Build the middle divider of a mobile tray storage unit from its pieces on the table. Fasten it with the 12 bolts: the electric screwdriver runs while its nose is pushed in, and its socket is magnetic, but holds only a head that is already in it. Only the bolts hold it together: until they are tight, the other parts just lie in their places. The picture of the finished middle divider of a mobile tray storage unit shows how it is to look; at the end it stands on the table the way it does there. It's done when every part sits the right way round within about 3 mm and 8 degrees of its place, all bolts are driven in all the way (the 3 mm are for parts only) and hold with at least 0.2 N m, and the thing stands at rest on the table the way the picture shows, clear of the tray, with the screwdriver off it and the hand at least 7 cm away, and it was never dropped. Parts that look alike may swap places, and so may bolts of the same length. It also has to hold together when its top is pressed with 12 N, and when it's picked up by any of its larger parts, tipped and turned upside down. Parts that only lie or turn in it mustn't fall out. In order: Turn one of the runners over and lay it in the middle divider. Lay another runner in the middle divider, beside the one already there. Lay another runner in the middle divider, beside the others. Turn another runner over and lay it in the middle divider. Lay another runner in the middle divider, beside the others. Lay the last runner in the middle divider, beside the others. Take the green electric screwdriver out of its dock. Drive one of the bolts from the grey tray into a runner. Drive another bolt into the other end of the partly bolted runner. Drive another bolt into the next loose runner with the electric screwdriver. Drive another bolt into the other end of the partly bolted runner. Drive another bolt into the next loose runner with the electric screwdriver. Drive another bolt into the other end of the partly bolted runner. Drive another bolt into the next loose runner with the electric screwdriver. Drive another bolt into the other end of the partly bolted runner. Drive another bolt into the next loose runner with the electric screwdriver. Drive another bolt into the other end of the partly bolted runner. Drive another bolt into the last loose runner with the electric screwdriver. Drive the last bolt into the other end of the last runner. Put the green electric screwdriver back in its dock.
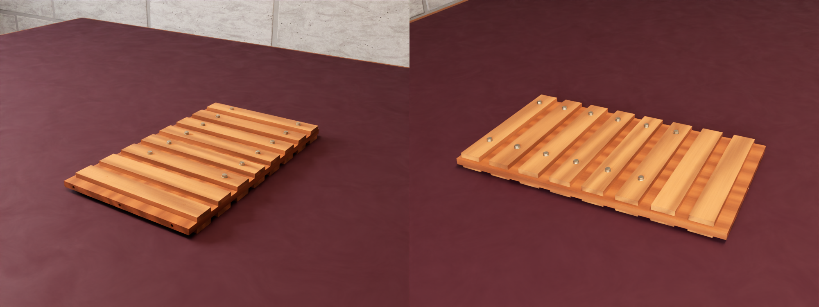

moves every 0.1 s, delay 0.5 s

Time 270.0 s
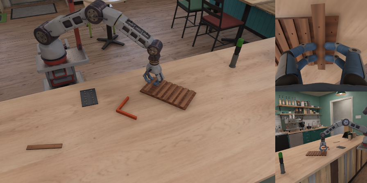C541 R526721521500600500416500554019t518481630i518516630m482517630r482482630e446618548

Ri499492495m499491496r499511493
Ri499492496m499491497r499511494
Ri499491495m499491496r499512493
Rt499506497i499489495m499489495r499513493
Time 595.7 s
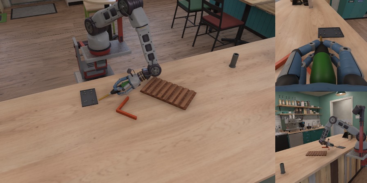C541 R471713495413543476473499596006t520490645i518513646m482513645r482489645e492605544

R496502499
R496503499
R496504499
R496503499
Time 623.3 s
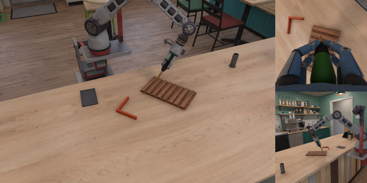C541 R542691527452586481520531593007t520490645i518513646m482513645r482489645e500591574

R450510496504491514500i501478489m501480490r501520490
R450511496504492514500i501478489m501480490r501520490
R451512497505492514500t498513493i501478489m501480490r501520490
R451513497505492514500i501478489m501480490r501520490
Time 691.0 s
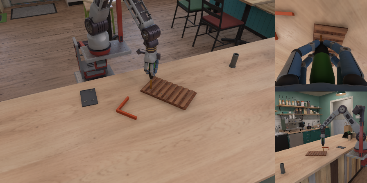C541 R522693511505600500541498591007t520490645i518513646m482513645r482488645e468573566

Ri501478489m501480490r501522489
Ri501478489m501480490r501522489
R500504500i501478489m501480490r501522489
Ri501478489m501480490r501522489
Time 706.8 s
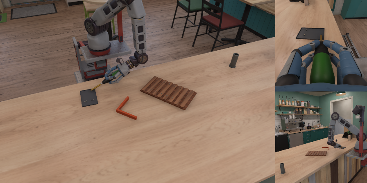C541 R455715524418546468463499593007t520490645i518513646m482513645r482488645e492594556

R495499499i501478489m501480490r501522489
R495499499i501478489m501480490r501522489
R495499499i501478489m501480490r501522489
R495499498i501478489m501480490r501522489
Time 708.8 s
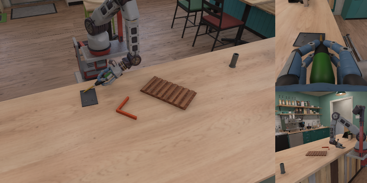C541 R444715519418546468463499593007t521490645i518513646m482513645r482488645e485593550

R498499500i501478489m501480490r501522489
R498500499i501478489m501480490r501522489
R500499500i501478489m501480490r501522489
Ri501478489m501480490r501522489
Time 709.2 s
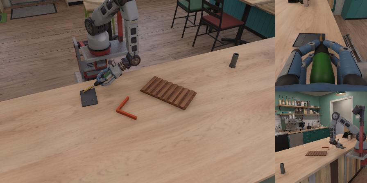C541 R443716518418546468463499593007t521490645i518513646m482513645r482488645e484593550

Ri501478489m501480490r501522489
R500500500i501478489m501480490r501522489
Ri501478489m501480490r501522489
Ri501478489m501480490r501522489
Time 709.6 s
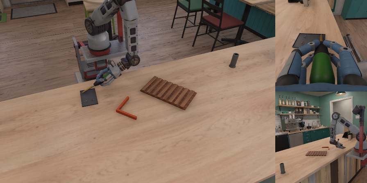C541 R442715518418547467463500593007t521490645i518513646m482512645r482488645e484593549

Ri501478489m501480490r501522489
R500499500i501478489m501480490r501522489
R499498500i501478489m501480490r501522489
R499497500501500499500i501478489m501480490r501522489
R500496500t497512494i501478489m501480490r501522489
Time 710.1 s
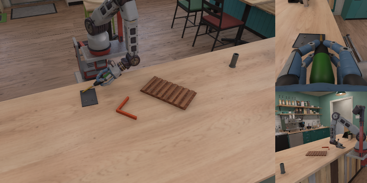C541 R442715518417546468463499593007t521490645i518513646m482512645r482488645e484593549

R501496500i501478489m501480490r501522489
R502496501i501478489m501480490r501522489
R504497502i501478489m501480490r501522489
R508498503i501478489m501480490r501522489
R510499504i501478489m501480490r501522489
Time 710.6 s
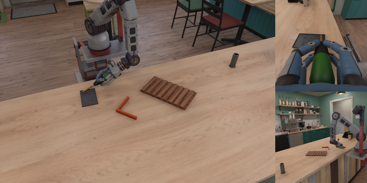C541 R442715518418547468463499593007t521490645i518513646m482512645r482488645e483593550

R511500505i501478489m501480490r501522489
R508500503i501478489m501480490r501522489
Ri501478489m501480490r501522489
Ri501478489m501480490r501522489
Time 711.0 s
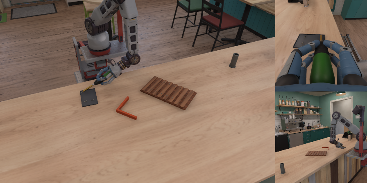C541 R443714519418547468463499593007t520490645i518513646m482513645r482488645e483591551

Ri501478489m501480490r501522489
Ri501478489m501480490r501522489
Ri501478489m501480490r501522489
Ri501478489m501480490r501522489
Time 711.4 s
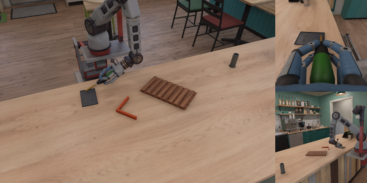C541 R447714520418547468463499593007t520490645i518513646m482513645r482488645e486592553

Ri501478489m501480490r501522489
Ri501478489m501480490r501522489
Ri501478489m501480490r501522489
Ri501478489m501480490r501522489
Ri501478489m501480490r501522489
Ri501478489m501480490r501522489
Ri501478489m501480490r501522489
Ri501478489m501480490r501522489
Ri501478489m501480490r501522489
Ri501478489m501480490r501522489
Ri501478489m501480490r501522489
Ri501478489m501480490r501522489
Ri501478489m501480490r501522489
Ri501478489m501480490r501522489
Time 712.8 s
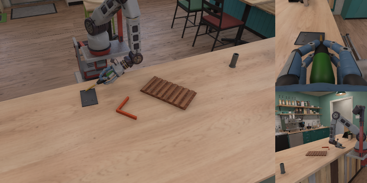C541 R447714520418547468463499593007t520490645i518513646m482513645r482488645e486592553

Ri501478489m501480490r501522489
R501498501i501478489m501480490r501522489
R502495501i501478489m501480490r501522489
R503490501i501478489m501480490r501522489
R505487501499501499500i501478489m501480490r501522489
R511483502499501497500i501478489m501480490r501522489
R519481503499501495500i501478489m501480490r501522489
R528479505499502492500i501478489m501480490r501522489
R536479505498504489500i501478489m501480490r501522489
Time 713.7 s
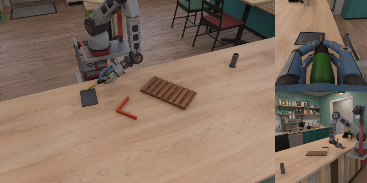C541 R447713521418547468463499593007t520490645i518513646m482513645r482488645e485591554

R542477506498505487500i501478489m501480490r501522489
R545477507498506485500i501478489m501480490r501522489
R544478507497507483500i501478489m501480490r501522489
R541480505498507482500i501478489m501480490r501522489
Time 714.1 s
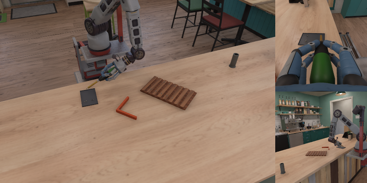C541 R452706521419550468464502593007t520490645i518513646m482513645r482488645e483585560

R538481504498508482500i501478489m501480490r501522489
R537482504499509482500i501478489m501480490r501522489
R535483504499509482500i501478489m501480490r501522489
R533484503500509482500i501478489m501480490r501522489
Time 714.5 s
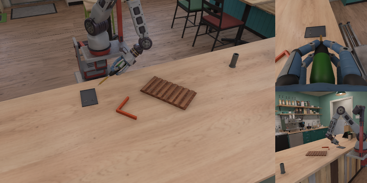C541 R469698524428563472472510595007t520490645i518513646m482513645r482488645e478576571

R533487503500510483500i501478489m501480490r501522489
R532489502501510483500i501478489m501480490r501522489
R532490502501510483500i501478489m501480490r501522489
R531491503502510483500i501478489m501480490r501522489
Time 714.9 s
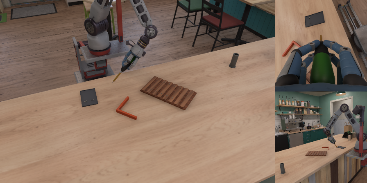C541 R486690527443579477487518597007t520490645i518513646m482513645r482488645e472570578

R533493504503511484500i501478489m501480490r501522489
R536495504503511484500i501478489m501480490r501522489
R538498504503511484500i501478489m501480490r501522489
R539500504504510485500i501478489m501480490r501522489
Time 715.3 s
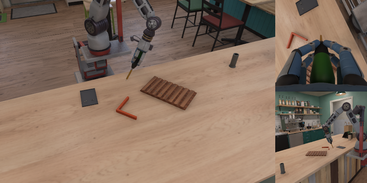C541 R500685529462591484505519598007t520490645i518513646m482513645r482488645e467567581

R537502504504509487500i501478489m501480490r501522489
R534505504503507490500t498512494i501478489m501480490r501522489
R526507504502505493500i501478489m501480490r501522489
R519507502502503495500i501478489m501480490r501522489
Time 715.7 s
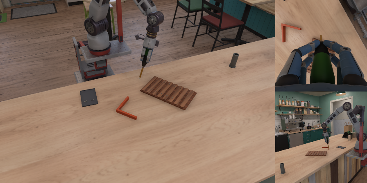C541 R515683530483598491524513596007t520490645i518513646m482513645r482488645e465566582

R511506501501502497500i501478489m501480490r501522489
R507507500501501498500i501478489m501480490r501522489
R503504501i501478489m501480490r501522489
R501502500i501478489m501480490r501522489
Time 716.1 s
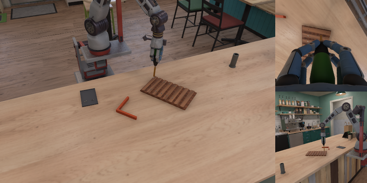C541 R531684533500600498538502593007t520490645i518513646m482513645r482488645e469568580

Ri501478489m501480490r501522489
Ri501478489m501480490r501522489
Ri501478489m501480490r501522489
Ri501478489m501480490r501522489
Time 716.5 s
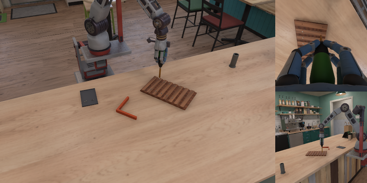C541 R537687533505600499541499591007t520490645i518513646m482512645r482488645e472570579

Ri501478489m501480490r501522489
Ri501478489m501480490r501522489
Ri501478489m501480490r501522489
Ri501478489m501480490r501522489
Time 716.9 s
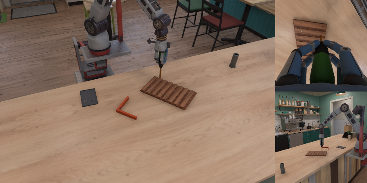C541 R537688533505600500541498591007t520490645i518513646m482512645r482488645e472570578

R498499502i501478489m501480490r501522489
R498500503i501478489m501480490r501522489
R498501503i501478489m501480490r501522489
R499502502i501478489m501480490r501522489
R499501501i501478489m501480490r501522489
R499501500i501478489m501480490r501522489
R499502500i501478489m501480490r501522489
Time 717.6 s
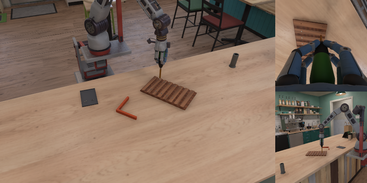C541 R537688534505600500541498591007t520490645i518513646m482512645r482488645e472570579

R500502500i501478489m501480490r501522489
R500502500i501478489m501480490r501522489
R500501500i501478489m501480490r501522489
R500502500i501478489m501480490r501522489
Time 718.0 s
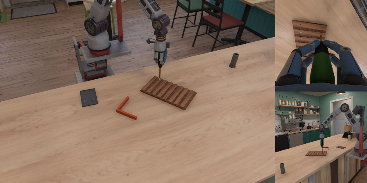C541 R537689535505600500541498591007t520490645i518513646m482512645r482488645e472570579

R500502500i501478489m501480490r501522489
R500499500i501478489m501480490r501522489
Ri501478489m501480490r501522489
Ri501478489m501480490r501522489
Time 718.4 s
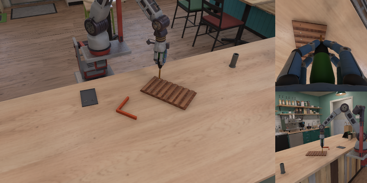C541 R536690534505600500541498591007t520490645i518513646m482512645r482488645e473570578

Ri501478489m501480490r501522489
Ri501478489m501480490r501522489
Ri501478489m501480490r501522489
Ri501478489m501480490r501522489
Ri501478489m501480490r501522489
R501499501i501478489m501480490r501522489
Ri501478489m501480490r501522489
R501500501i501478489m501480490r501522489
R500500501i501478489m501480490r501522489
R499500501i501478489m501480490r501522489
R498499500i501478489m501480490r501522489
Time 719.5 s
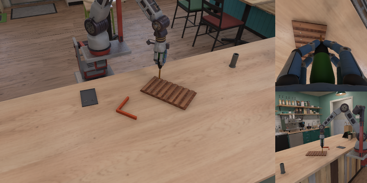C541 R536690535505600500541498591007t520490645i518513646m482512645r482488645e473570578

R498500499i501478489m501480490r501522489
R499500498i501478489m501480490r501522489
Ri501478489m501480490r501522489
R501500499i501478489m501480490r501522489
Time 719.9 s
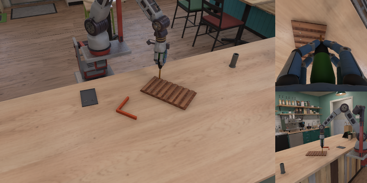C541 R537691535505600500541498591007t520490645i518513646m482512645r482488645e473570578

R502500500i501478489m501480490r501522489
R502500500i501478489m501480490r501522489
R501500501i501478489m501480490r501522489
Ri501478489m501480490r501522489
